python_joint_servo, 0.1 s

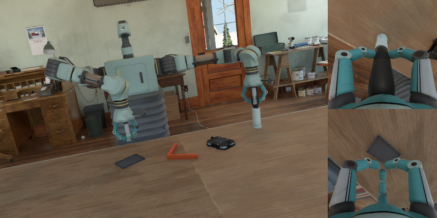R joints 108 18 -117 101 -99 78 -74, 479 -62 861, 0 -1 -100, 61 -79 1, 12, tips 0 -14 133, 12 7 133, -12 7 133. L joints 107 88 -105 97 -127 111 -52, 369 575 886, 1 2 -100, 91 -41 0, 30, tips 0 23 132, 21 -12 133, -19 -10 132. Torso joints 286. Base. Camera 1581 8 1247, -97 9 -24, 13 98 -15
right.servo_j([1.878, 0.317, -2.049, 1.763, -1.728, 1.366, -1.290])
right.gripper.move(0.012)
right.move_thumb(0.000, -0.014, 0.133)
right.move_index(0.012, 0.007, 0.133)
right.move_middle(-0.012, 0.007, 0.133)
left.servo_j([1.870, 1.534, -1.835, 1.688, -2.212, 1.940, -0.902])
left.gripper.move(0.030)
left.move_thumb(0.000, 0.023, 0.132)
left.move_index(0.021, -0.012, 0.133)
left.move_middle(-0.019, -0.010, 0.132)
torso.move(0.286)
base.move(0.000, 0.000, 0.000)

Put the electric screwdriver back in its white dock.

right.servo_j([1.878, 0.318, -2.049, 1.762, -1.728, 1.365, -1.291])
right.move_index(0.011, 0.007, 0.132)
left.servo_j([1.859, 1.533, -1.839, 1.687, -2.203, 1.917, -0.891])
left.gripper.move(0.015)
left.move_thumb(0.000, 0.017, 0.129)
left.move_index(0.012, -0.006, 0.127)
left.move_middle(-0.012, -0.006, 0.128)
